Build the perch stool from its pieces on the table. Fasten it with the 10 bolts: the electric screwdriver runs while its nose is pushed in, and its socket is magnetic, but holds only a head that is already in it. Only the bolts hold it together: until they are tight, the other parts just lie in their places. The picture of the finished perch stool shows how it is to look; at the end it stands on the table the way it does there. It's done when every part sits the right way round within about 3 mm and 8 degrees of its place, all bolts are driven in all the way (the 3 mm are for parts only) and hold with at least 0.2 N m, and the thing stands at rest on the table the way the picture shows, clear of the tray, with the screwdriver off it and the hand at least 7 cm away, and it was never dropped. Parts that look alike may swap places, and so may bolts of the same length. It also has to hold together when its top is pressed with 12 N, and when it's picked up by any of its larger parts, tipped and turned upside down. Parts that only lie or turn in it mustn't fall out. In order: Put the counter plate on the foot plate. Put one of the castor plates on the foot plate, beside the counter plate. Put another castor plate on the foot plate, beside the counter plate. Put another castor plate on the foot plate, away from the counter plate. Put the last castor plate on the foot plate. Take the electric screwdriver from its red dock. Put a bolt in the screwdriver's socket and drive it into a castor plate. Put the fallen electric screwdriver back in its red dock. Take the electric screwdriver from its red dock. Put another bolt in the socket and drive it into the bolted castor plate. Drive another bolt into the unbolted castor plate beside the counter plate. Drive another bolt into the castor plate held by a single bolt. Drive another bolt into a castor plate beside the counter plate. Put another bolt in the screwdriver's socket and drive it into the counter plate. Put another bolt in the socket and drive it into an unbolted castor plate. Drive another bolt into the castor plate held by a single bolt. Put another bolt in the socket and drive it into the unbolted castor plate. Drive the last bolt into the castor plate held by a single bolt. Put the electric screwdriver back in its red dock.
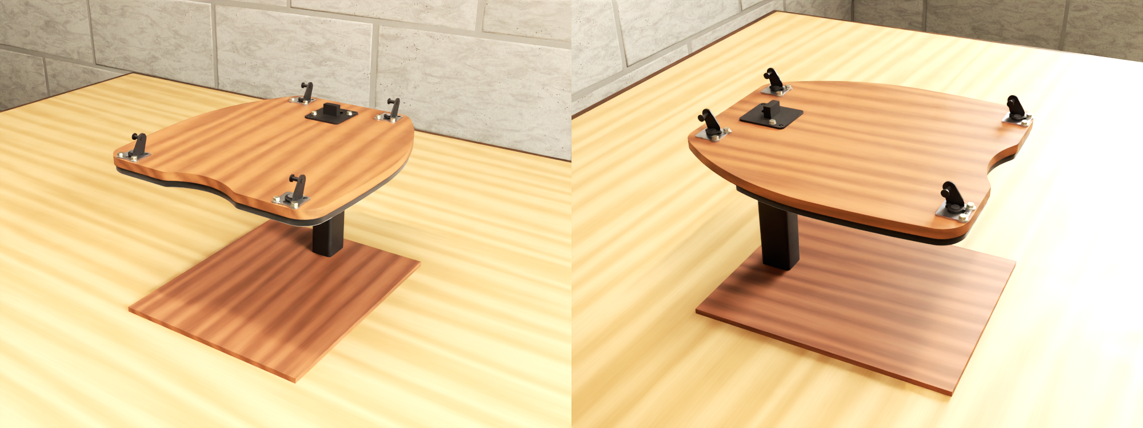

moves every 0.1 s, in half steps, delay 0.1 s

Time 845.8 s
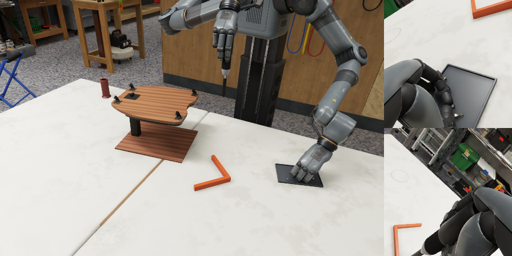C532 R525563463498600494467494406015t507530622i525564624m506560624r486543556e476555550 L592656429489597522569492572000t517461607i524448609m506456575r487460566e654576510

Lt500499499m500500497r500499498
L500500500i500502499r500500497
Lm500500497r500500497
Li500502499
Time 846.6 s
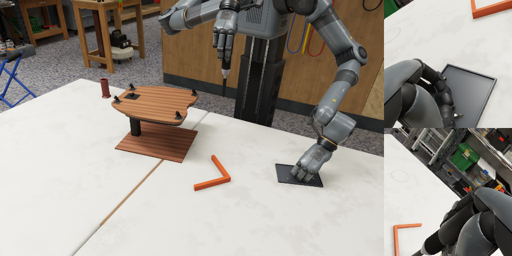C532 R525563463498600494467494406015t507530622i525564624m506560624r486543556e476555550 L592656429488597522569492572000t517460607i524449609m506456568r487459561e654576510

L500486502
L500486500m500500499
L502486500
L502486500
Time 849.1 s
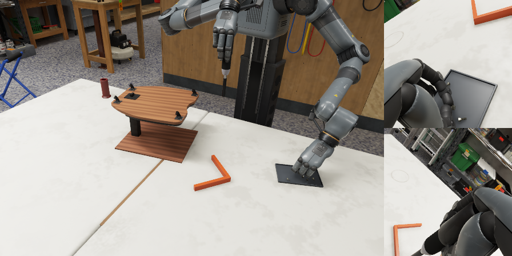C532 R525563463498600494467494406015t507530622i525564624m506560624r486543556e476555550 L592652429489597522569492572000t517460607i524449609m506456566r487458559e655574510

L492488503508500501500
L479480505516500504500
L462478511525500507500
L446478515531498508500
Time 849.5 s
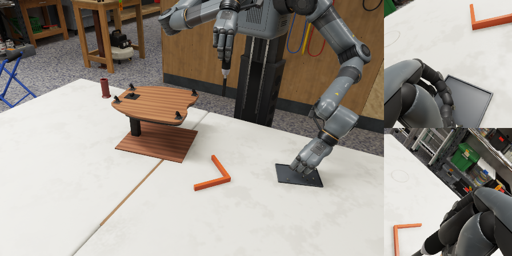C532 R525563463498600494467494406015t507530622i525564624m506560624r486543556e476555550 L588648431485593533569485571000t517460607i524449609m506456566r487458559e654574506

L431476520535498508500
L423472523535500508500i500504497
L421470522535500508500
L422468525535500510500
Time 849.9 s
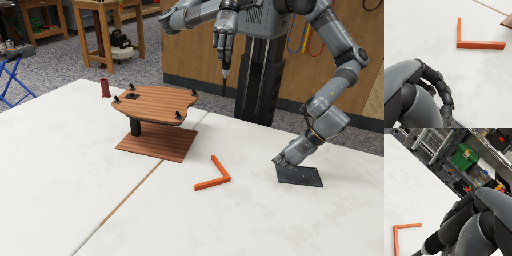C532 R525563463498600494467494406015t507530622i525564624m506560624r486543556e476555550 L571642436480580557570471566000t517460607i524449609m506456566r487458559e646576498

L424462527535500510500
L426460529535500508500
L430456528535498508500
L434452528535498510500
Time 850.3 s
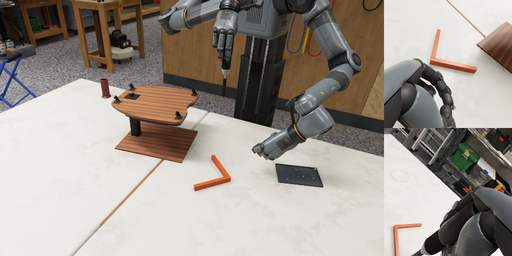C532 R525563463498600494467494406015t507530622i525564624m506560624r486543556e476555550 L554633443474560576572459557000t517460607i524449609m506456566r487458559e637578492

L438446531535500510500
L440440531535500510500
L440442529535500508500
L440444529535500508500
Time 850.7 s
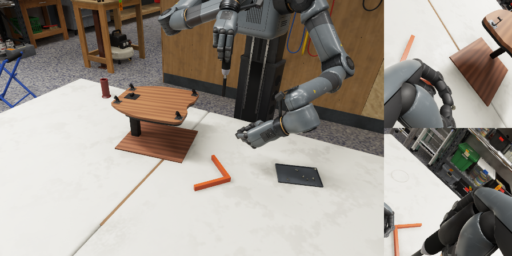C532 R525563463498600494467494406015t507530622i525564624m506560624r486543556e476555550 L540620450471536589575451545000t517460607i524449609m506456566r487458559e630580488

L446448530535498510500
L454450529535498510500
L464460528535500508500
L470468529535500508500
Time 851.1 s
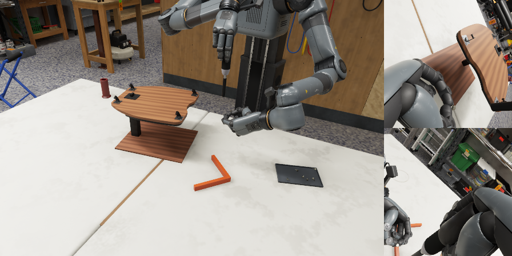C532 R525563463498600494467494406015t507530622i525564624m506560624r486543556e476555550 L530608456469509595578446531000t517460607i524449609m506456566r487458559e623582487

L479478526529498508500t501498500
L487484523519500506500
Rt511533486 L494492513510500503500
hold
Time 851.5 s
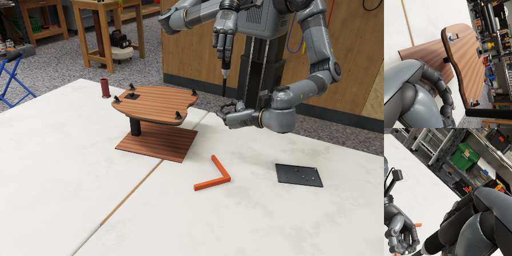C532 R525563463498600494467494406015t507530622i525564624m506560624r486543556e476555550 L526604461468492595581445523000t517460607i524449609m506456566r487458559e621584489

hold
hold
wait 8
Rt510533486 L497498508
L492498517
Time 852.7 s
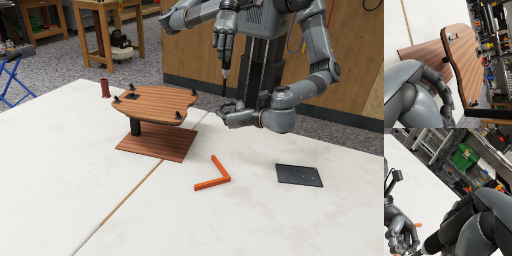C532 R525563463498600494467494406015t507530622i525564624m506560624r486543556e476555550 L526604461468492594581445523000t517460607i524449609m506456566r487458559e621585490

L492498519
L494498515
L497496510
L499496506
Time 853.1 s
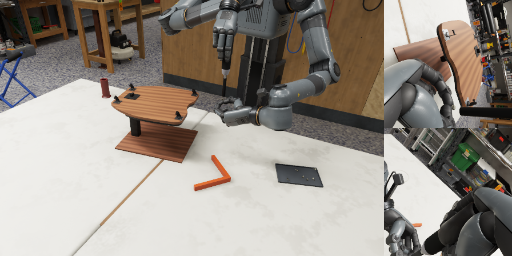C532 R525563463498600494467494406015t507530622i525564624m506560624r486543556e476555550 L525604464468492594581445523000t517460607i524449609m506456566r487458559e622585491

L502496502
L502496502
L502496502
hold
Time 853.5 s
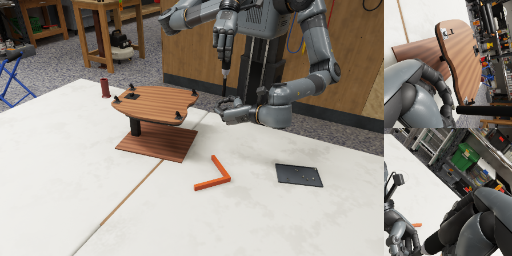C532 R525563463498600494467494406015t507530622i525564624m506560624r486543556e476555550 L525603465468492594581445523000t517460607i524449609m506456566r487458559e623585491

L500498502
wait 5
R500498502
hold
R498500502
hold
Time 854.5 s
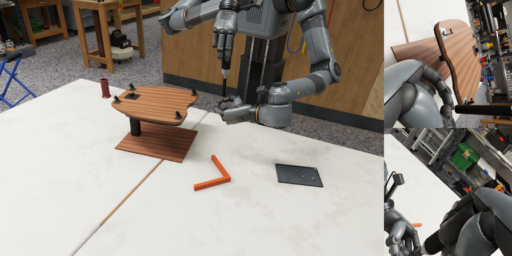C532 R525563463498600494467494406015t507530622i525564624m506560624r486543556e476555550 L525603465468492594581445523000t517460607i524449609m506456566r487458559e623585491

R500500500
hold
hold
R500498500
R500500500
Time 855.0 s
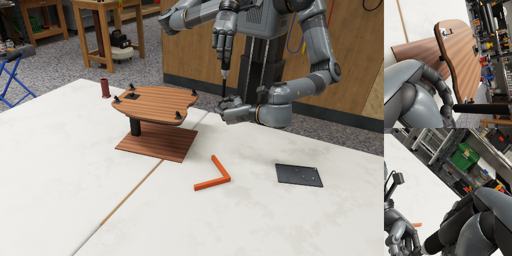C532 R525564463498600494467494406015t507530622i525564624m506560624r486543556e476555550 L525603465468492594581445523000t517460607i524449609m506456566r487458559e623585491

hold
hold
R500500502
hold
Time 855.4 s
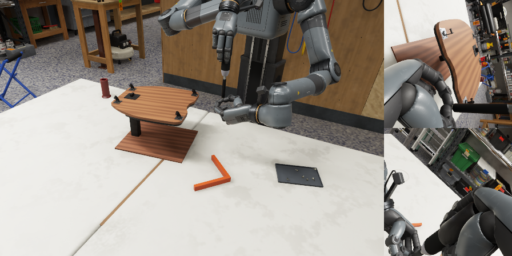C532 R524564463498600494467494406015t507530622i525564624m506560624r486543556e476555550 L525603465468492594581445523000t517460607i524449609m506456566r487458559e623585491

hold
R500500500
hold
Rt511533486
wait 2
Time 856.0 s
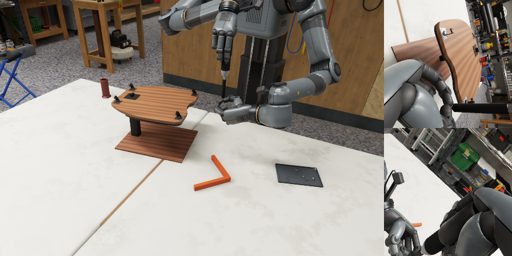C532 R524564463499600494467494406015t507530622i525564624m506560624r486543556e476555550 L525603465468492594581445523000t517460607i524449609m506456566r487458559e623585491

hold
hold
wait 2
R498498500
R496498498
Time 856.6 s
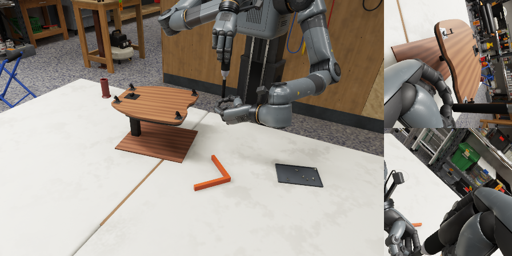C532 R524564463499600494467494406015t507530622i525564624m506560624r486543556e476555550 L525603465468492594581445523000t517460607i524449609m506456566r487458559e623585491

hold
R504500502
R507500505
R509498507
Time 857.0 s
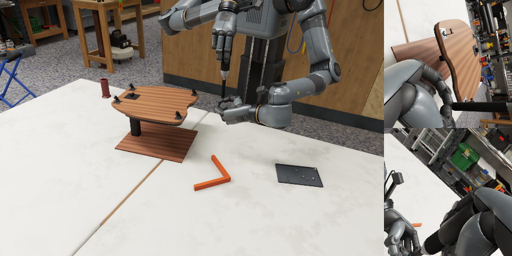C532 R525564463498600494467494406015t507530622i525564624m506560624r486543556e476555550 L525603465468492594581445523000t517460607i524449609m506456566r487458559e623585491

R504498502i498480493
R496498498
R493498495
R491500495
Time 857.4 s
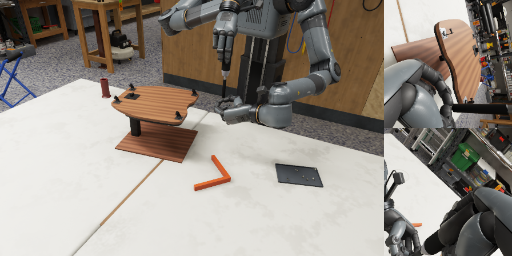C532 R524564463498600494467494406015t507530622i525564625m506560624r486543556e476555550 L525603465468492594581445523000t517460607i524449609m506456566r487458559e623585491

R496500500
R503498506
R509498509
R509498509
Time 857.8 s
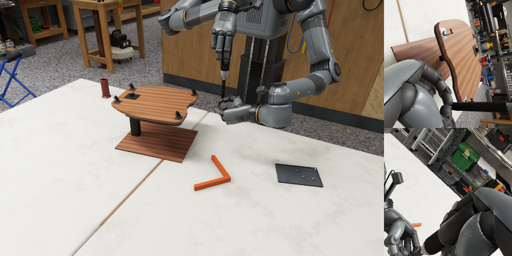C532 R524564463498600494467494406015t507530622i525564625m506560624r486543556e476555551 L525603465468492594581445523000t517460607i524449609m506456566r487458559e623585491

R501500504
R494498497
R493498495
R493496495
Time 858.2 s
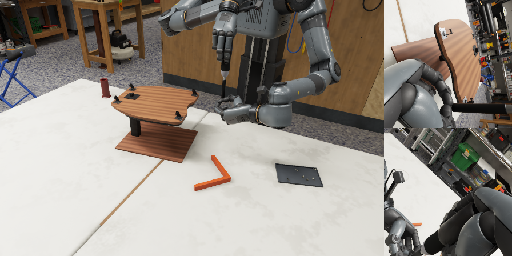C532 R524564463498600494467494406015t507530622i525564625m506559624r486543556e476555551 L525603465468492594581445523000t517460607i524449609m506456566r487458559e623585491

R498498500
R503498504m500487493
R505498507
R505500505
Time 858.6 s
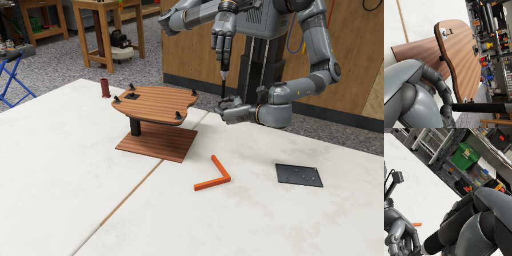C532 R524564463499600494467494406015t507530622i525564625m506559624r486543556e476556551 L525603465468492594581445523000t517460607i524449609m506456566r487458559e623585491

hold
R500500498500498500500
R500500496500486500500
R500498498500472500500
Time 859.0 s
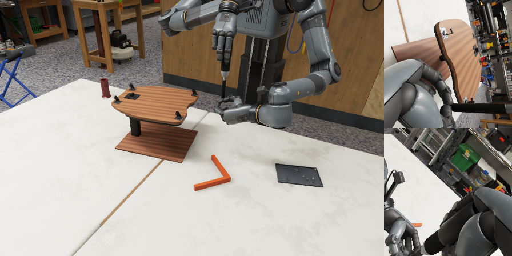C532 R525565463498600493471493405015t507530622i525564625m506559624r486543556e475556551 L525603465468492594581445523000t517460607i524449609m506456566r487458559e623585491

R500498500500466500500
R498500502500464498500
R500500500500464498500
R500498500500464500500
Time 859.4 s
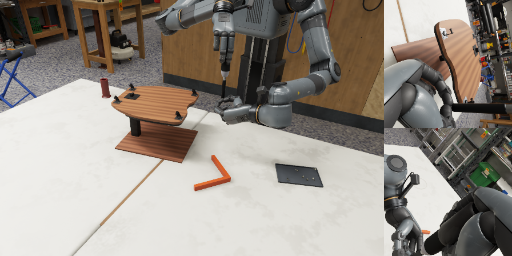C532 R525565463500600494498494400015t507530622i525564625m506559624r486543556e471556555 L525603465468492594581445523000t517460607i524449609m506456566r487458559e623585491

R500498500500464500500
R500500500500464500500
R502500500500464498500
R500498500500464498500
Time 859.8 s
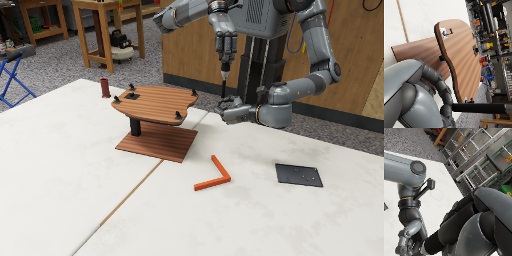C532 R525565463502600494526494404015t507530622i525564625m506559624r486543556e469555557 L525603465468492594581445523000t517460607i524449609m506456566r487458559e623585491

R500498500500464500500
R502500500500464500500
R502500500500464500500
R502498500500464500500
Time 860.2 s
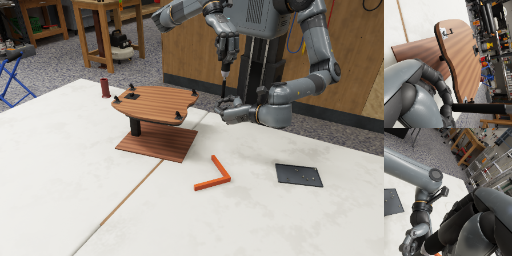C532 R526565463504600495552494415015t507530622i525564625m506559624r486543556e468553557 L525603465468492594581445523000t517460607i524449609m506456566r487458559e623585491

R500498500500464500500
R502500500500464500500i498480492
R502500500500464500500
R502500500500466500500
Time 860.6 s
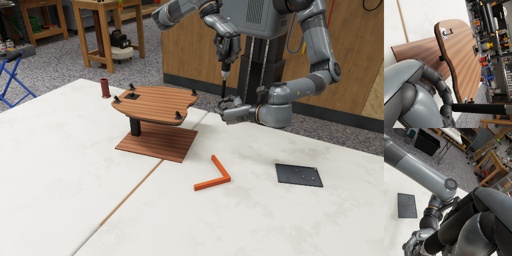C532 R526565463505600496573494432015t507530622i525564625m506559624r486543556e469551555 L525603465468492594581445523000t517460607i524449609m506456566r487458559e623585491

R502498500500466500500
R502498500500464500500
R502500502500464500500
R500500502500464500500
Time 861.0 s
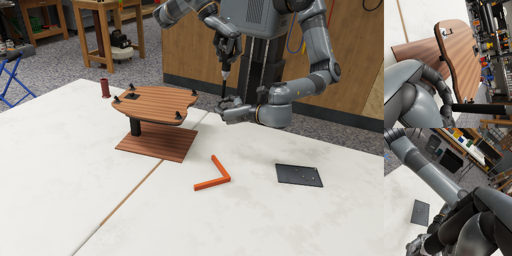C532 R527565463506600498589494455015t507530622i525564625m506559624r486543556e471548551 L525603465468492594581445523000t517460607i524449609m506456566r487458559e623585491

R500500500500464500500
R502498500502464500500
R502498500502464500500
R502500500500466500500m500487494
